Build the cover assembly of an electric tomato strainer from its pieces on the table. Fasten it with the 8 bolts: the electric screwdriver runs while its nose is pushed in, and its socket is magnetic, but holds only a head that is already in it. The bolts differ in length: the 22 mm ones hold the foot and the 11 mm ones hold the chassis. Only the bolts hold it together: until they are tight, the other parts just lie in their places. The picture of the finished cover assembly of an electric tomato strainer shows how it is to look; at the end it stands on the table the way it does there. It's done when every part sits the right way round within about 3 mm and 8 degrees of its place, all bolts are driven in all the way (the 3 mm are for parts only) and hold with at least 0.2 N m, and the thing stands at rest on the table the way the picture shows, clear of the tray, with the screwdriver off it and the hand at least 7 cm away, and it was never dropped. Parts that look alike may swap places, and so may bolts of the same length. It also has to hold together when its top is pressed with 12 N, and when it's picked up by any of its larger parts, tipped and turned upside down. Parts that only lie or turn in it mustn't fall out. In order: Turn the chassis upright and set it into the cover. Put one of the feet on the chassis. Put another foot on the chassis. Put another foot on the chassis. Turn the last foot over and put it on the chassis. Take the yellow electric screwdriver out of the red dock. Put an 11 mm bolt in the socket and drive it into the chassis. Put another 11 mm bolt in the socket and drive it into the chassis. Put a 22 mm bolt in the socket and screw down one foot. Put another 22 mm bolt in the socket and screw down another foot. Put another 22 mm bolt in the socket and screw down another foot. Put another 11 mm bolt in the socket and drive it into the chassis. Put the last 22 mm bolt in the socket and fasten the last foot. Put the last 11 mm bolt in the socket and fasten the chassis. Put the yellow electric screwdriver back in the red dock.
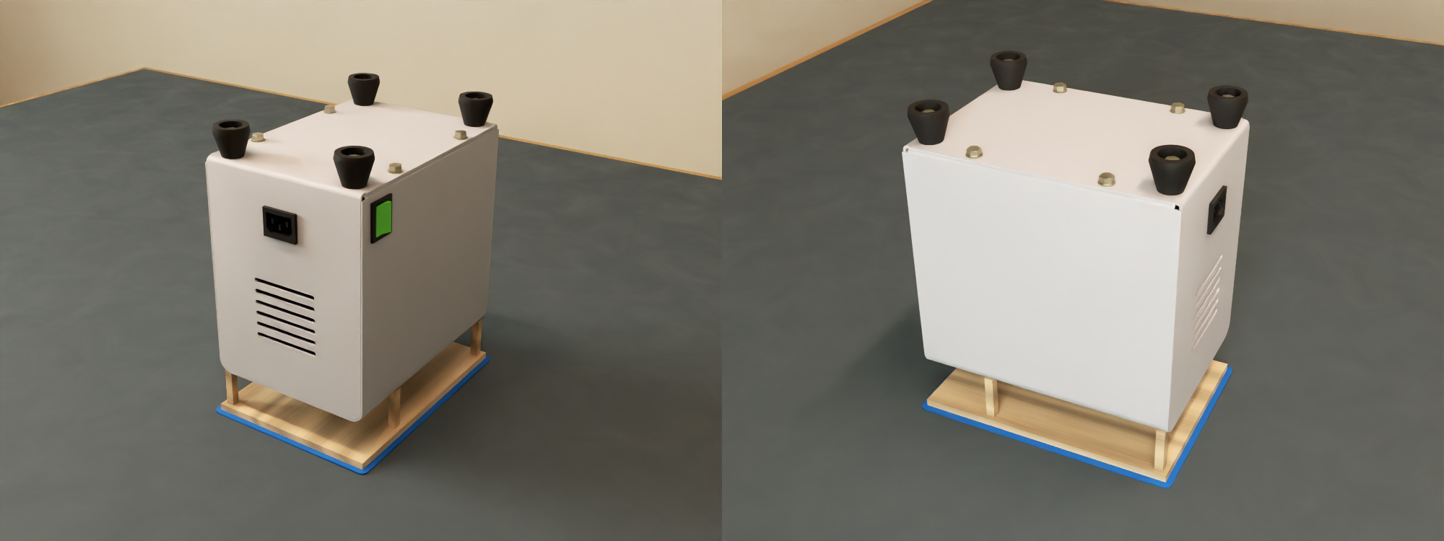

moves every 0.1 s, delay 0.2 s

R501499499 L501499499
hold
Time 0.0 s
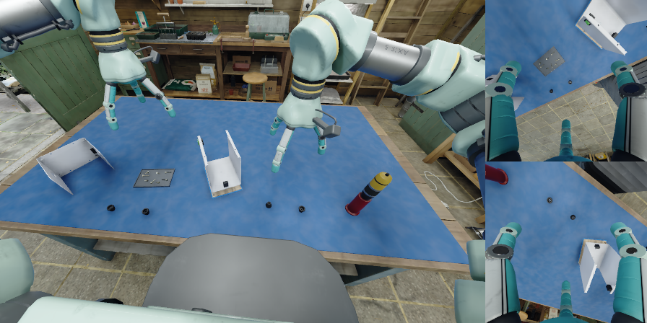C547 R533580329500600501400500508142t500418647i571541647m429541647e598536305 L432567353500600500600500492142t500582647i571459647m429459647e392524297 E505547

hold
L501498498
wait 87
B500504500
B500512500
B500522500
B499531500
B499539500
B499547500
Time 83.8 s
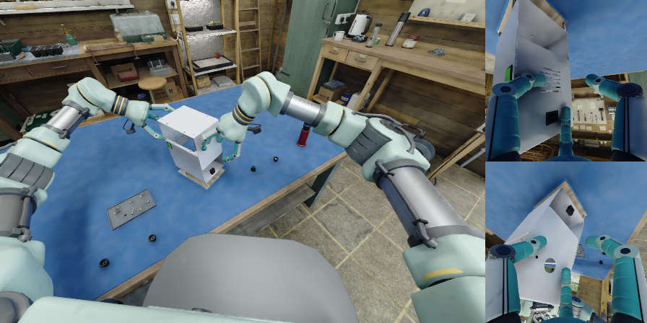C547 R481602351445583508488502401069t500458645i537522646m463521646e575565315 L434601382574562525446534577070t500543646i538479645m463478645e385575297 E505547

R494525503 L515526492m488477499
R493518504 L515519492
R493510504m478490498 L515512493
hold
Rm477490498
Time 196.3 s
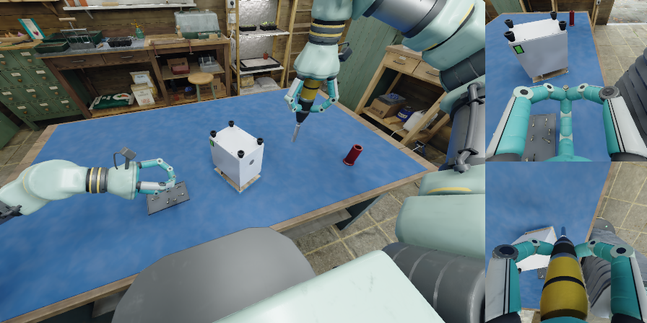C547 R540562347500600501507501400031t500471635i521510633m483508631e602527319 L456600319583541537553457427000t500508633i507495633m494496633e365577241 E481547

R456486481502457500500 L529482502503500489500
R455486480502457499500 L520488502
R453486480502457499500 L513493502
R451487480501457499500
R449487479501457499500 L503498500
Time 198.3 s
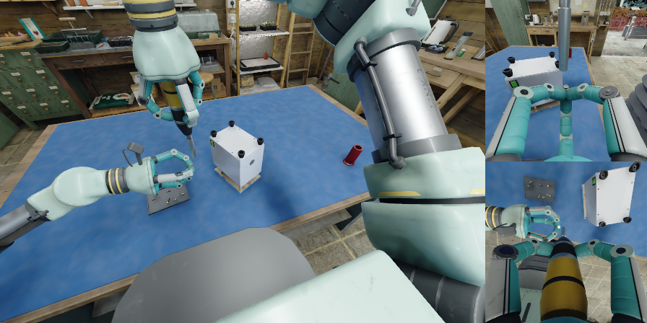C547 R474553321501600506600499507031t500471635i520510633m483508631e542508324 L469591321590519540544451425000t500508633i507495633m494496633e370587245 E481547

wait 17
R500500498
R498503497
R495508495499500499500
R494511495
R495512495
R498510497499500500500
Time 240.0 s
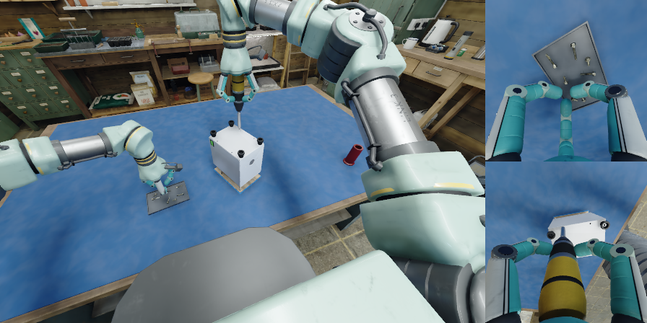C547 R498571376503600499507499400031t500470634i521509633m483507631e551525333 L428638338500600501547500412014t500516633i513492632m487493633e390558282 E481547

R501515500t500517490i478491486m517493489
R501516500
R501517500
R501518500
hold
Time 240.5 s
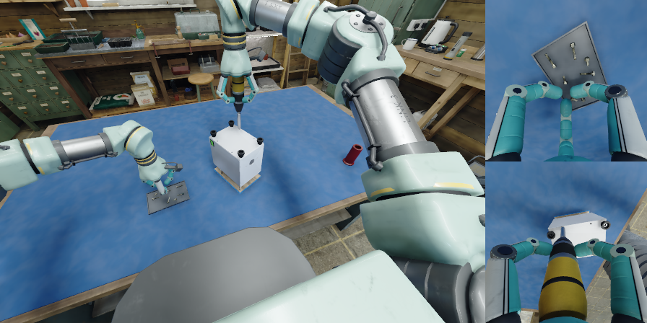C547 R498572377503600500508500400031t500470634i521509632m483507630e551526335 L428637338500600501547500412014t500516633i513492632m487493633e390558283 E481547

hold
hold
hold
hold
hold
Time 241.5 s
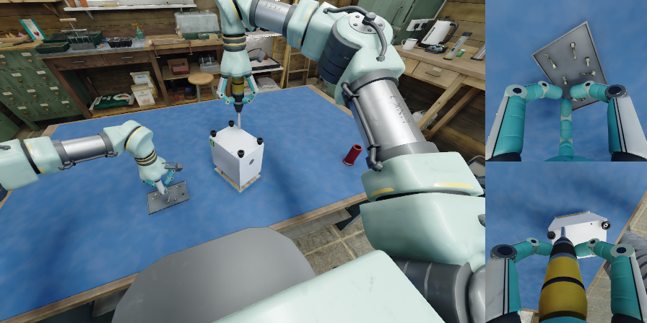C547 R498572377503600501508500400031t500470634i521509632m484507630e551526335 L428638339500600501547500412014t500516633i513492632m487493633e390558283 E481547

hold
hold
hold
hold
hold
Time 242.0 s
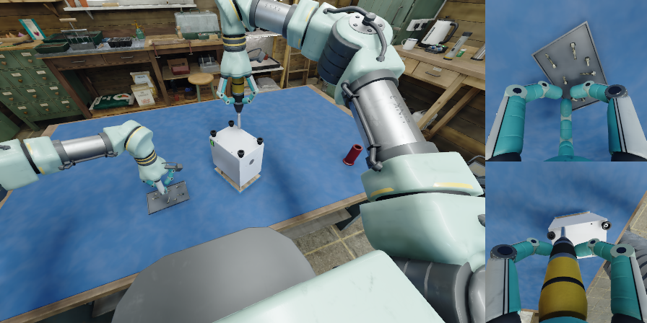C547 R498572377503600501508500400031t500470634i521509632m484507630e551526335 L428638339500600501547500412014t500516633i513492632m487493633e390558283 E481547

hold
hold
hold
hold
hold
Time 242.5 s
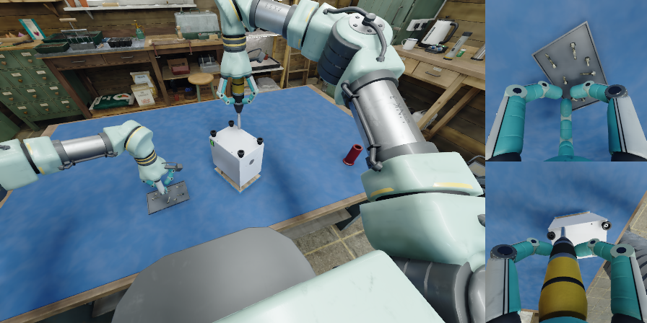C547 R498572377503600500508500400031t500470634i521509632m484507630e551526335 L428637338500600501547500412014t500516633i513492632m487493633e390558283 E481547

L501498500500494500500
Rm515491490 L501496500500482500500
L501495500500471499500
Ri478491486 L501495500500463499500
L501496501500460499500
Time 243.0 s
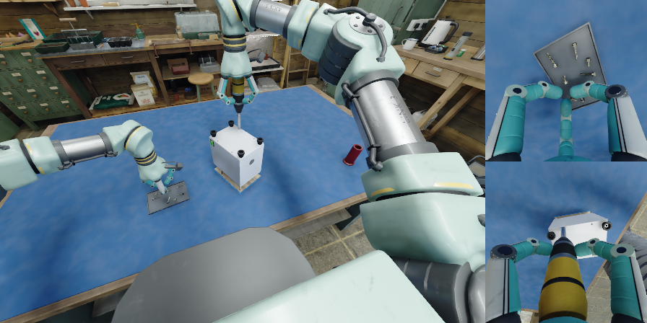C547 R498573377503600501508500400031t500470634i521509633m484508630e552526335 L428637338500600501553500415014t500516633i513492632m487493633e390558282 E481547

L502497501500459499500
L502497501499458499500
L502498500499458499500
L502498500499458499500
L503498500499458499500
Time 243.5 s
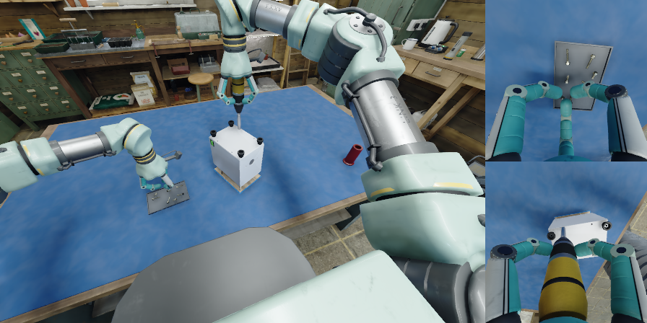C547 R498573377503600501508500400031t500470634i521509633m484508630e552526335 L428636339501600501590499457014t500516633i513492632m487493633e389560282 E481547

L503498500499458499500
L503498500499458499500
L502498500499458500500
L502498501499458500500
L502498500499458499500
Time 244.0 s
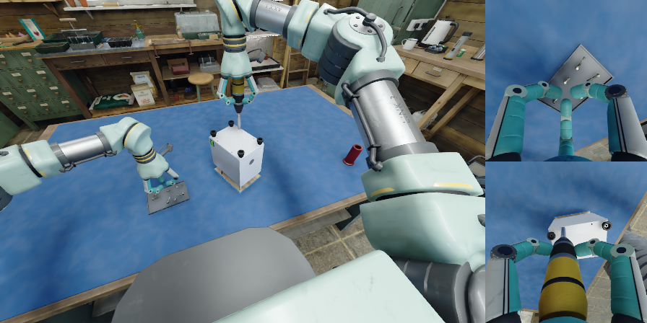C547 R498573377503600501508500400031t500470634i521509633m484508630e552526335 L429635339503600500598497517014t500516633i513492632m487493633e389562281 E481547

L503499501499458499500e501513499
L503499500499458499500
L503499501498459499500
L503500500498459499500
L503500500498458499500
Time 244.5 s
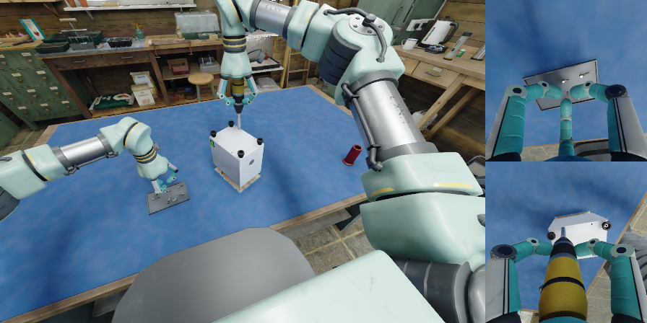C547 R498573377503600501507500400031t500470634i521509633m484508630e552527335 L430635339503600501570497571014t500516633i513492632m487493633e389567281 E481547

L503501500498458499500
L503501501498458499500
L503502501498458499500
L503502501498458499500
L503502500498458499500
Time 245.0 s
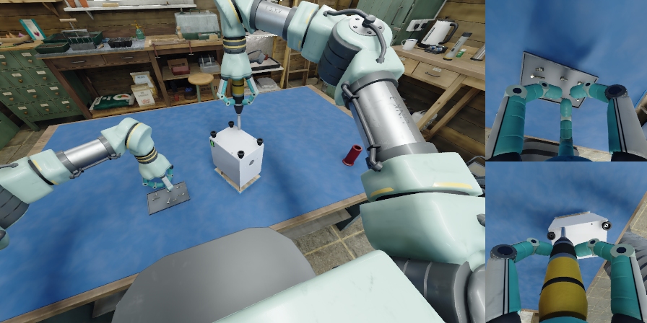C547 R498573377503600501507500400031t500470634i521509633m484508630e552527335 L431636339505600500517499599014t500516633i513492632m487493633e389571280 E481547

L503502500498459499500
L502503500498460499500
L502504500498463499500
L501504500498471499500
L501503500499483499500
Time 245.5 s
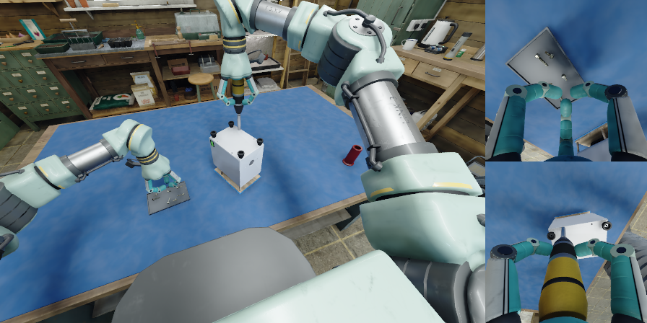C547 R498573377503600501507500400031t500470634i521509633m484508630e552527335 L432637339506600501458502591014t500516633i513492632m487493633e390576280 E481547

L501501500
L501500500500498500500
hold
hold
hold
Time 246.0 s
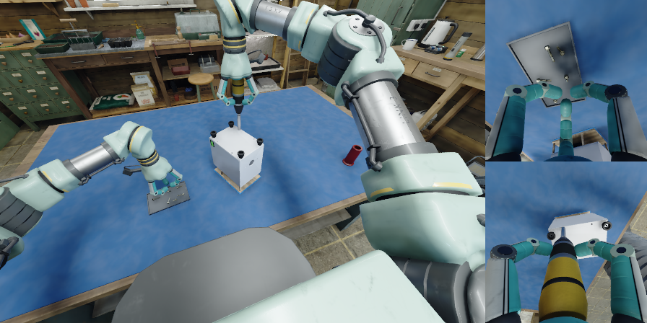C547 R498573377503600501507500400031t500470634i521509633m484508630e552527335 L432638339507600501436504576014t500516633i513492632m487493633e390578279 E481547

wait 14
R501512499 L500502500499500501500
R501510499 L500506500499501502500
R501507499 L501512501499503504500
R501503499 L501517501499504505500
R501500499 L502518500500503505500
R501497498 L501516499500502504500
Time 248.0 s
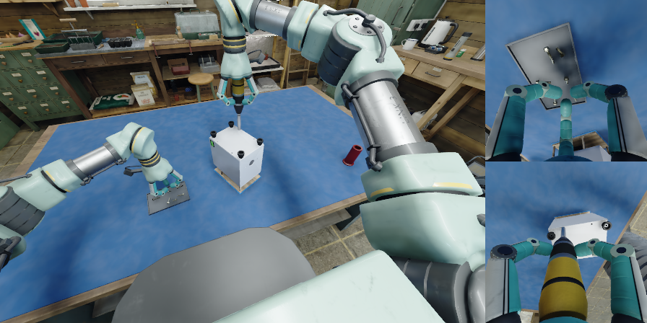C547 R498573377503600500507500400031t500470634i521509633m484508630e552527335 L432640338505600500437503577014t500516633i513492632m487493633e391579280 E481547

R501495498 L501510498
R501496497m517492489 L501506498500501501500
R501497498
Ri479490485
hold
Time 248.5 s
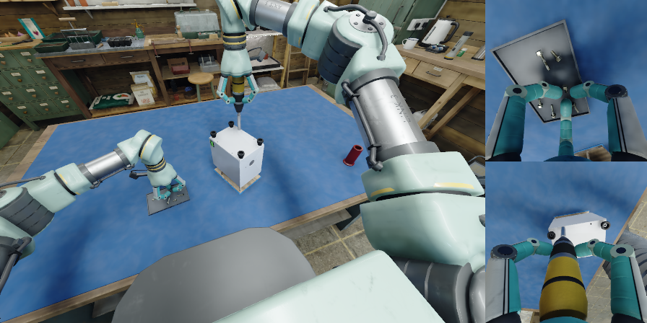C547 R498572376503600499508499400031t500470634i521509633m484508631e551526333 L432646338500600499439501579014t500516633i513492632m487493633e393581280 E481547

hold
Lt500499500
hold
Ri479489485
Rm517493488
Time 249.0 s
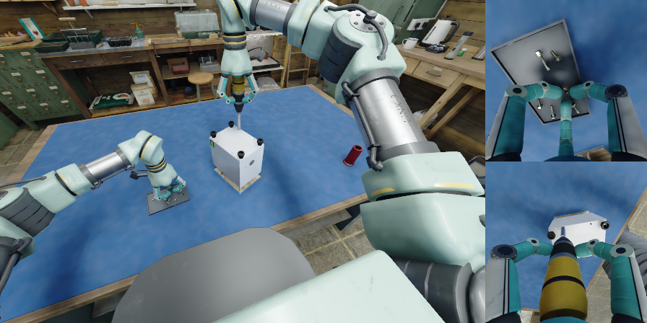C547 R498572376503600499508499400031t500470634i521510633m484508631e551525333 L432647338500600499439501579014t500515633i513492632m487493633e393581280 E481547

L500499499
L500500499t500501500
hold
Lt500495500i496503500m504503500
L500500499
Lm505503500
Lt500495500i496502500m505502500
Lt500495500i496502500m505502500
Rm518493488 L501500498i496502500m504502500
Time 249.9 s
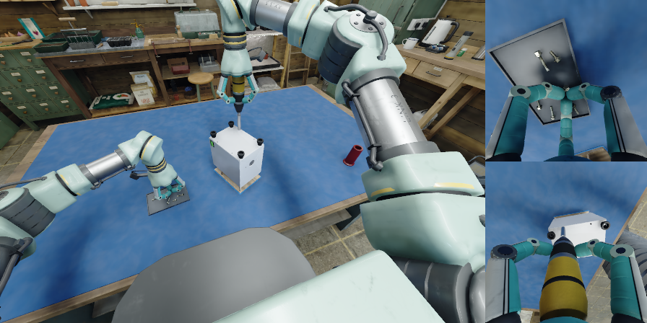C547 R498572376503600499508499400031t500470634i521510633m484508631e551525333 L432647338500600499439501579004t500509632i509495632m492496633e393581280 E481547

Lt500499499i498502498m502502498
Lt500497497i496503496m504503496
R500498498 L500500498t500495496i494504495m506504495
Lt500495497i494504496
hold
hold
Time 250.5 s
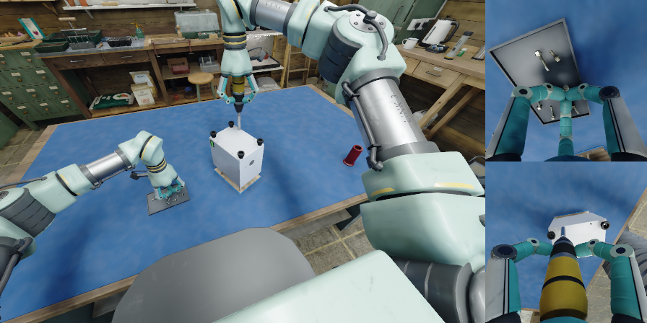C547 R498572376503600499508499400031t500470634i521510633m484508631e551526333 L432647338500600499439501579000t500508633i508495633m494496633e393581280 E481547

Ri479488485
hold
Le501495503
Li495504496
hold
Rt500516491
hold
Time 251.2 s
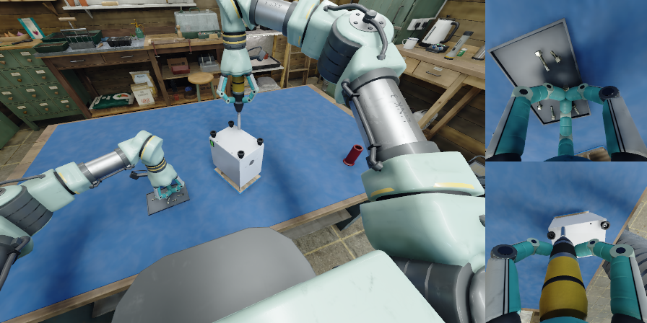C547 R498572376503600499508499400031t500470634i521509633m484508631e551525333 L432647338500600499439501579000t500508633i508495633m494496633e393579280 E481547

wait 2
L500498499
R501497498 L500495499
R501493498 L501487498
R501489497 L501476498500501500500
R500479496i480488484m518494487 L504466495502508497500
R499470494500499500500 L506460493504517493500
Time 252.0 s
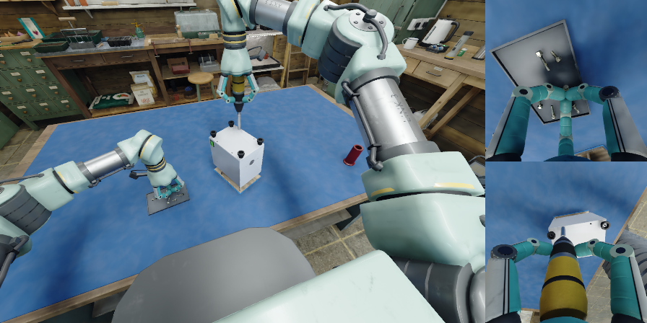C547 R498571376503600499508499400031t500470634i521509633m484508631e551525333 L432645337500600499439501579000t500508633i508495633m494496633e393578280 E481547

R495464485500492500500 L509461490507526489500
R490461474500482500500 L510466489509532487500
R485465463500472500500 L510471488512535486500
R482470457501465500500 L510475488514537486500
R482477456501461500500 L510478489516537487500
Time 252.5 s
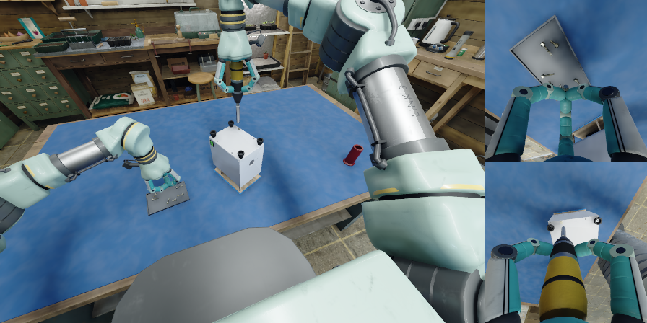C547 R497560372503600499515498401031t500471634i521509633m484508631e549518330 L435631335511599504461500592000t500508633i508495633m494496633e386572276 E481547

R483481457501460501500 L510480489518536488500
R484485458500459501500 L511481490520535489500i495505496
R484487459500459500500 L511481490521534489500
R484489459500459500500 L511481490523534490500
R484489458500459500500 L510482490524533491500
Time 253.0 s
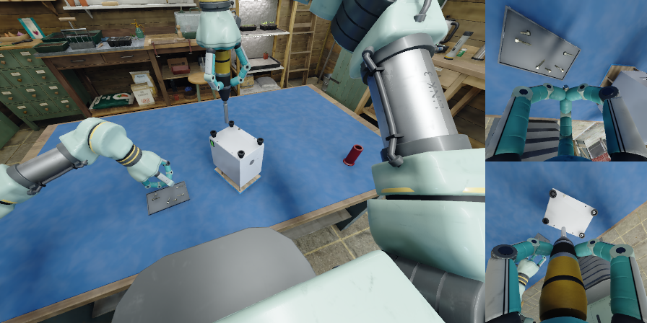C547 R490551355503600502565499424031t500471634i521509633m484508631e550510325 L440622332534593515512480597000t500508633i508495633m494496633e378573266 E481547

R483491456500460500500e491496496 L511483490526532492500
R482493454500460500500 L512484490528531492500
R481498454500463499500 L512484490529529493500
R482502455500467499500 L512484490530528493500
R485506460500476500500 L512484490532527494500
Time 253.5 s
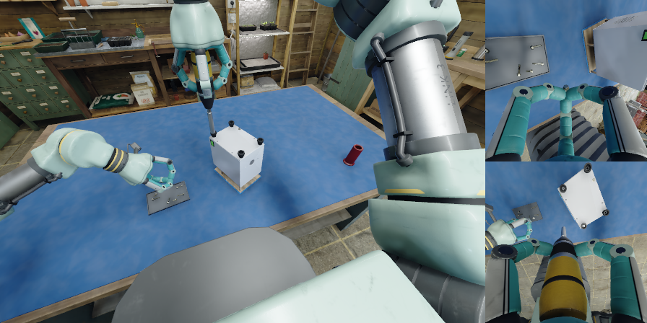C547 R483548340502600503595499468031t500471634i521509633m484508631e548506323 L444615329553581524546449573000t500508633i508495633m494496633e373577257 E481547

R489510468500485500500 L513485491533525495500
R494510480 L514485491535523495500
R498508488 L515484492536522496500
R500505495 L515484491537521496500
L516483491537519497500
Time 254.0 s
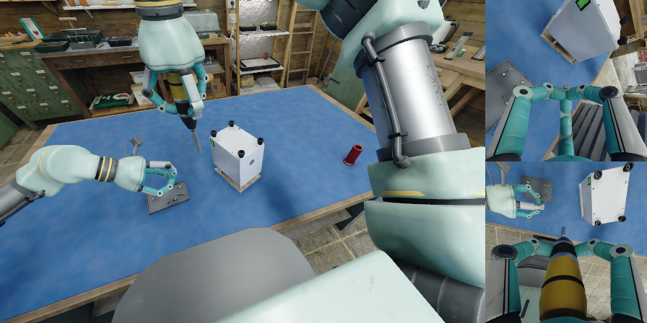C547 R475551323502600505600498507031t500471634i521509633m484508631e543506323 L451608326572561533559421515000t500508633i508495633m494496633e370584248 E481547

L517482490538517497500
L519481491539515497500
L522480491539513498500
Rm518493487 L526479492538511498500
L527479495530508498500
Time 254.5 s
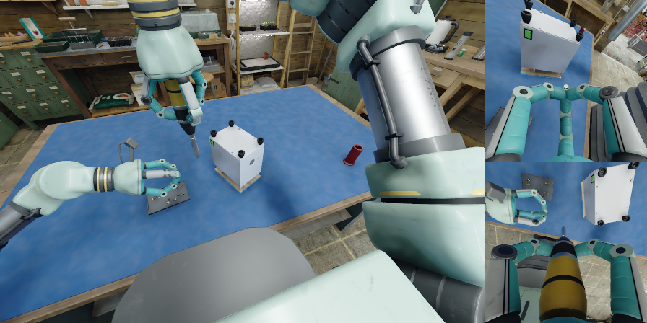C547 R475553322502600504600498507031t500471634i521509633m484508631e543507324 L457600322585537538552427456000t500508633i508495633m494496633e371592241 E481547

L527481497520505499500
L522486500511502499500
L516491500
L509495501
hold
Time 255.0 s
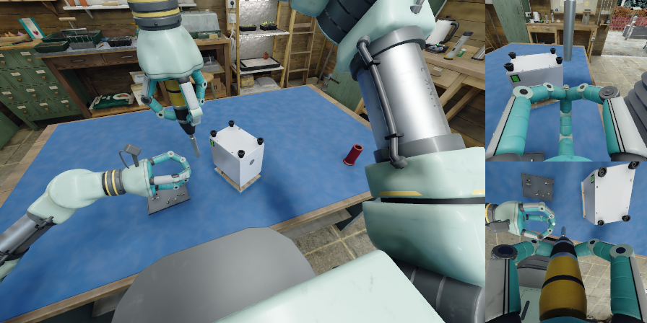C547 R475553322502600504600498507031t500471634i521509633m484508631e543507324 L467592320589520540544449426000t500508633i508495633m494496633e375600243 E481547

hold
L502498499
hold
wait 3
Ri479487484
hold
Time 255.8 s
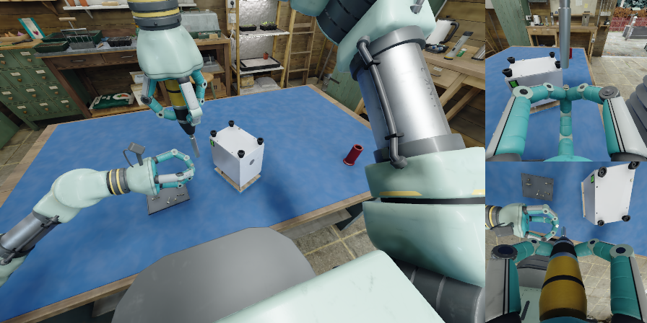C547 R475553322502600504600498507031t500471634i521509633m484508631e543507324 L470591321590519540544451425000t500508633i508495633m494496633e376600244 E481547

Li495505496
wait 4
Rm517492487
hold
hold
hold
R500499498
R498500497
R495504495500500501500
R493507494
R493509494
R494509495
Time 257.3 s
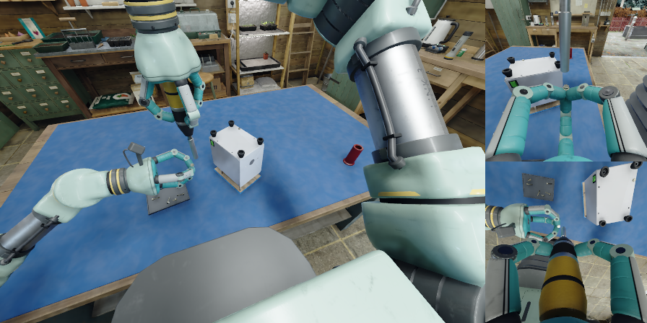C547 R474554321502600504600498507031t500471634i521509633m484508631e542508324 L469591321590519540544451425000t500508633i508495633m494496633e375600244 E481547

R496508497
R498507498
R500505499 L501498499
hold
R501501498500507500500
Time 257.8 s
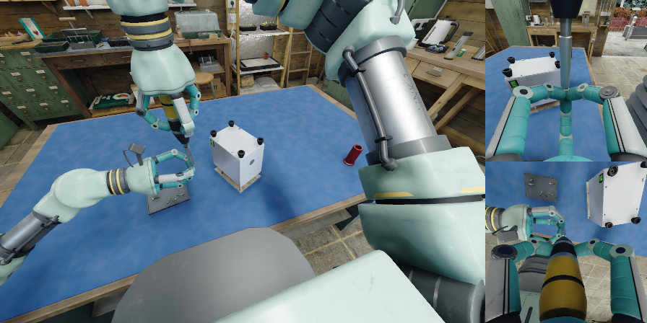C547 R471558320501600504600498507031t500471634i521509633m484508631e539511325 L470591321590519540544451425000t500508633i508495633m494496633e376600244 E481547

R501500498500515500500
R501500497500521500500t500516492
R501499497500523500500
R501499498500523501500
R501499498500524501500 Li495504496
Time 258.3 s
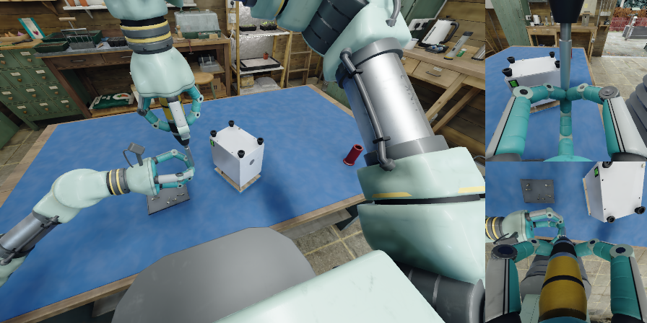C547 R471559319502600504600498491031t500471634i521509633m484508631e539511326 L469591321590519540544451425000t500508633i507495633m494496633e376600244 E481547

R501499498500524500500
R501499498499524500500
R501499498499524500500
R501499498500524500500i479487483
R500499498500523500500
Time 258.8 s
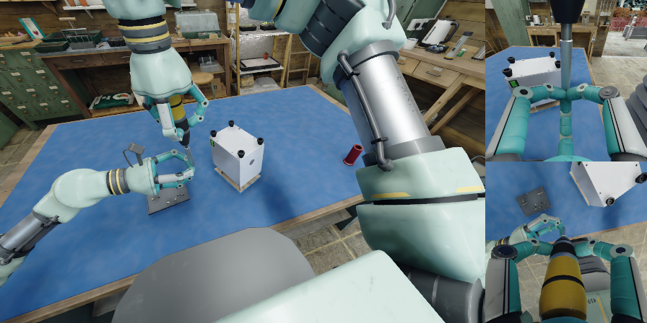C547 R471559319502600503590499457031t500471634i521509633m484508631e538512326 L469591321590519540544451425000t500508633i507495633m494496633e376600244 E481547

R500499498500523500500 Lm505504496
R499499499500523500500
R500499499500524500500
R500499498500524500500
R500499498500524500500e495508503
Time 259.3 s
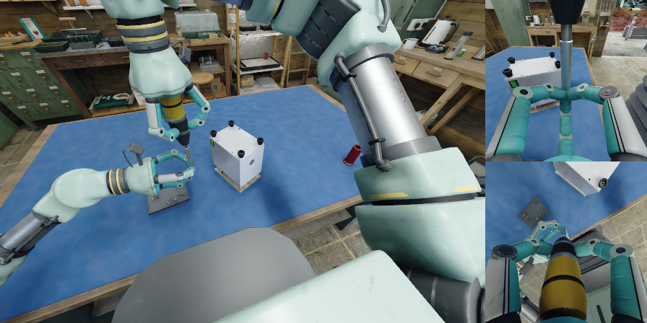C547 R470559319503600502571499429031t500471634i521509633m484508631e537513326 L469591321590519540544451425000t500507633i507495633m494496633e376600244 E481547

R500498498500523500500
R500498499500523500500 L502499499
R500498499500524500500
R500498500500524500500 L502499499
R500498500500524500500
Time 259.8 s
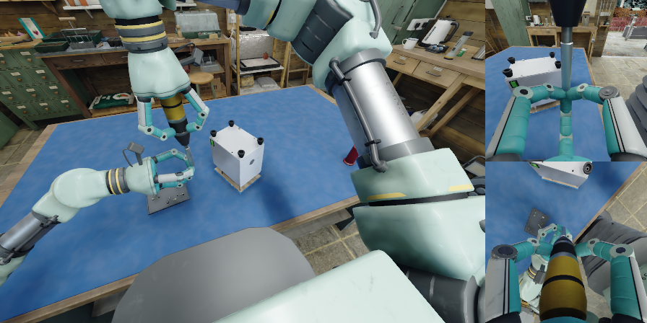C547 R469559318503600501542499409031t500471634i521509633m484508631e536515327 L469590321590519540544451425000t500507633i507495633m494496633e375600244 E481547

R500498499500524500500
R500498499500523500500
R500498499500522500500
R501498500500511500500
R502498499500499500500
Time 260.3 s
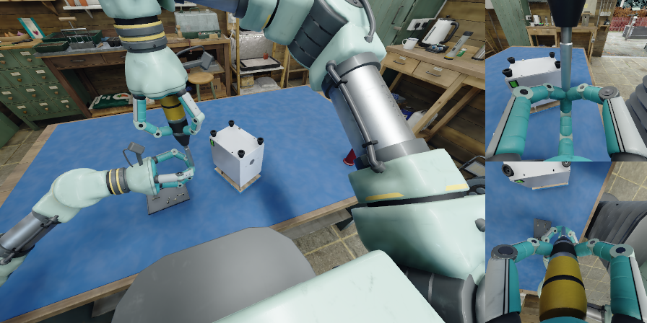C547 R469559319503600500508499400031t500471634i521509633m484508631e535517328 L470590321590519540544451425000t500507633i507495633m494496633e376600244 E481547

R503498499500489500500m517492486
R503498499500486500500
R503497499500489500500
R502496499
R502496499
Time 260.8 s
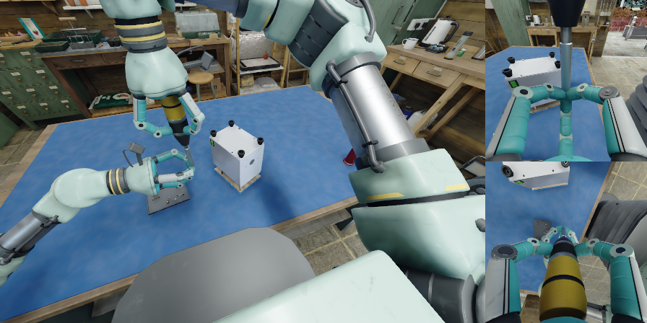C547 R469559319503600500512499401031t500471634i521509633m484508631e535517328 L470591321590519540544451425000t500507633i507495633m494496633e376600244 E481547

hold
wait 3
Li495503497
hold
hold
hold
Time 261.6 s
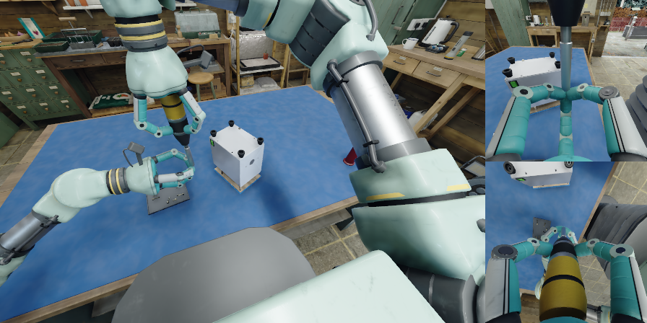C547 R469559319503600499516499401030t500471634i521509633m484508631e535516328 L470590321590519540544451425000t500508633i508495633m494496633e375600244 E481547

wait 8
R502498499
Rt500515492 Lt500496497i496502497m504502497
Lt500499499i499501499m501501499
Lt500501500i501500500m499500500
Lt500502500i502499500m498499500
Lt500504500i503498500m497498500
Lt500507500i505497500m494497500
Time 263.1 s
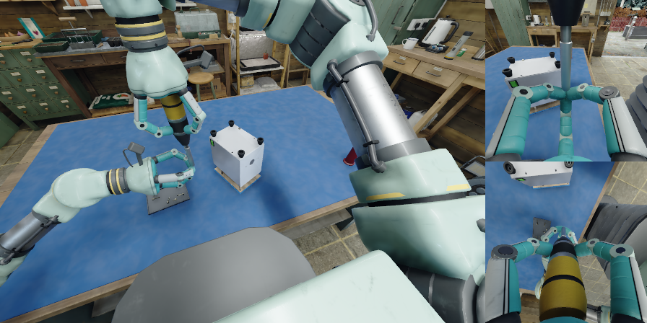C547 R469559319503600499516499401031t500471634i521509633m484508631e535516328 L470591321590519540544451425001t500509633i508495633m493496633e376600244 E481547

hold
Lm496498500
Lt500501499i501500499
hold
hold
hold
